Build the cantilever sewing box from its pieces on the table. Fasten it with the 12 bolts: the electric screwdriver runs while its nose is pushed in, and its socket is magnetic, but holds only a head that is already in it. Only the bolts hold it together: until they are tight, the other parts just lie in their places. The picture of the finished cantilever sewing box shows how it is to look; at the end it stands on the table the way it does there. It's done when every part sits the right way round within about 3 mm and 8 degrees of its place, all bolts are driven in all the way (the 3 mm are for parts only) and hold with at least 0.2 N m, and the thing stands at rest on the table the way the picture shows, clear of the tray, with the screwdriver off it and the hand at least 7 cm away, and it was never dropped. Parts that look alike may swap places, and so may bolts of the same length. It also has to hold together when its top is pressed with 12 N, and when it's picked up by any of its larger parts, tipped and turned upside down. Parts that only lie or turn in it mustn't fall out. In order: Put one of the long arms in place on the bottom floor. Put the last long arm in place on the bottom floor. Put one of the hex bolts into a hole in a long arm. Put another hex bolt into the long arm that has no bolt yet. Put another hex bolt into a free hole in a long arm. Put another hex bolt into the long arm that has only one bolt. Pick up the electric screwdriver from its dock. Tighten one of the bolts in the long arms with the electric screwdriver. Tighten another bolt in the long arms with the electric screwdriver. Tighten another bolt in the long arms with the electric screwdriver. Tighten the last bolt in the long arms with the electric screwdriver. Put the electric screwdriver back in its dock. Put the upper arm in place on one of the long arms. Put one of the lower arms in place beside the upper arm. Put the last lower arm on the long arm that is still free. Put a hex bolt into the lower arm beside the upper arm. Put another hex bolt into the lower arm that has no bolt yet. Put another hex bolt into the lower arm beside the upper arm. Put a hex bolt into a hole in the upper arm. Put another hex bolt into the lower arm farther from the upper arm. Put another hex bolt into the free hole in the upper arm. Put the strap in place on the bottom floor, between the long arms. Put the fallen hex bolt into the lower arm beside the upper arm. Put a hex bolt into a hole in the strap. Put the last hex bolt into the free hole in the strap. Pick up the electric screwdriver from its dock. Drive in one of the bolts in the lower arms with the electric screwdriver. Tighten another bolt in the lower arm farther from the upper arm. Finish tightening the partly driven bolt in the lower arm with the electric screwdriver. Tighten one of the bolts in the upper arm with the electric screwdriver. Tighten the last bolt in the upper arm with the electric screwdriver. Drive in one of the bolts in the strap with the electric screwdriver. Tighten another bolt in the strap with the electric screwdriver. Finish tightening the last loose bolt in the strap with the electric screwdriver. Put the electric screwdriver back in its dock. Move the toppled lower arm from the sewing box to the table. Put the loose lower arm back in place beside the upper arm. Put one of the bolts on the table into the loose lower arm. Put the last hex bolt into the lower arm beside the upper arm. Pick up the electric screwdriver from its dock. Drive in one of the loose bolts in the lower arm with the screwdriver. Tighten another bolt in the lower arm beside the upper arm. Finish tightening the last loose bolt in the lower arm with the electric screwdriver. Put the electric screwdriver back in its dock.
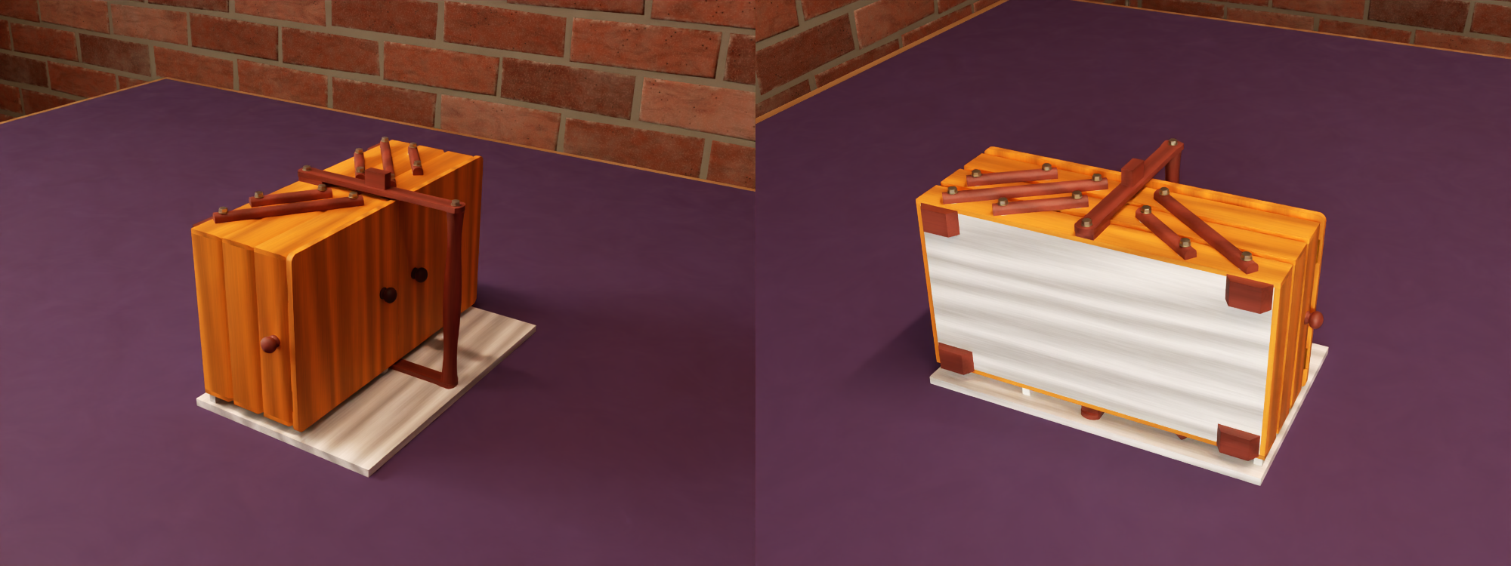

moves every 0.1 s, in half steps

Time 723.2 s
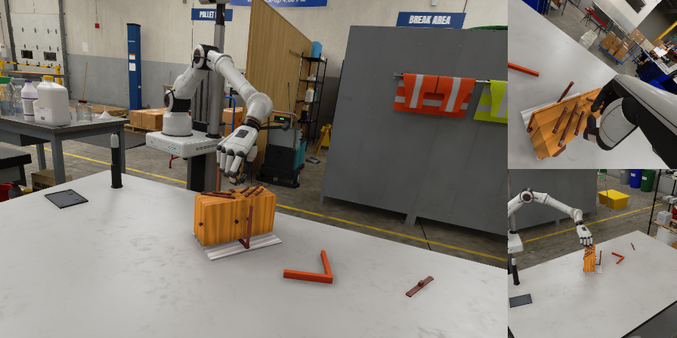C517 R495580473496600494457493410002t524550655i526584657m509562605r486557594l470555585e446479584

R511498497500502500500t500501500i500499500
R523498491500504500500
R527504492500504500500
R522512493498504499500
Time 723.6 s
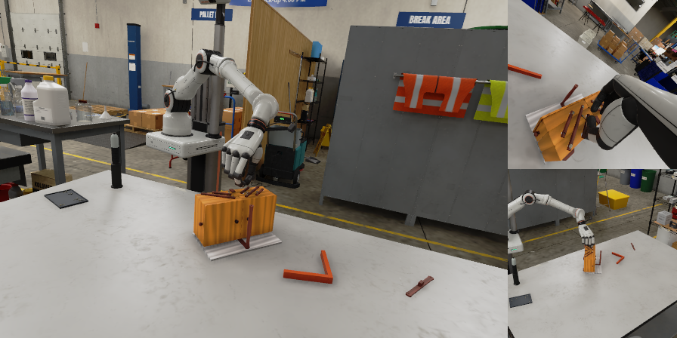C517 R500581471496600494454493411001t524551654i526583657m509562605r486557594l470555585e449484582

R511514497
R504514499
R500508500
hold
